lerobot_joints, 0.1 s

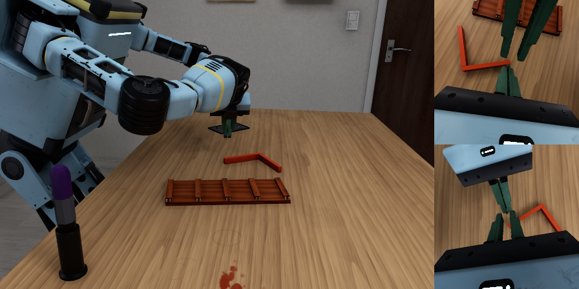R joints 90 26 -72 95 88 -69 -38, 485 9 124, -9 57 -82, 99 16 0, 15. L joints 91 40 -85 107 -99 46 -19, 480 42 85, 11 -63 -77, -99 -16 0, 2. Torso joints 419. Base. Camera 581 -1079 431, -11 94 -32, 99 12 1
{"right_j1.pos": 89.5, "right_j2.pos": 25.8, "right_j3.pos": -71.9, "right_j4.pos": 95.0, "right_j5.pos": 88.5, "right_j6.pos": -69.4, "right_j7.pos": -38.0, "right_grip.pos": 14, "left_j1.pos": 91.2, "left_j2.pos": 40.0, "left_j3.pos": -85.3, "left_j4.pos": 106.7, "left_j5.pos": -98.8, "left_j6.pos": 46.4, "left_j7.pos": -19.1, "left_grip.pos": 1, "t1.pos": 419.5, "forward.pos": 0.0, "left.pos": 0.0, "turn_left.pos": 0.0}

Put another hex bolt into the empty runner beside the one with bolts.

{"right_j1.pos": 89.7, "right_j2.pos": 25.8, "right_j3.pos": -72.8, "right_j4.pos": 94.5, "right_j5.pos": 88.7, "right_j6.pos": -68.6, "right_j7.pos": -38.3, "right_grip.pos": 14, "left_j1.pos": 90.9, "left_j2.pos": 40.0, "left_j3.pos": -85.4, "left_j4.pos": 106.5, "left_j5.pos": -98.8, "left_j6.pos": 46.3, "left_j7.pos": -19.1, "left_grip.pos": 0, "t1.pos": 420.9, "forward.pos": 0.0, "left.pos": 0.0, "turn_left.pos": 0.0}
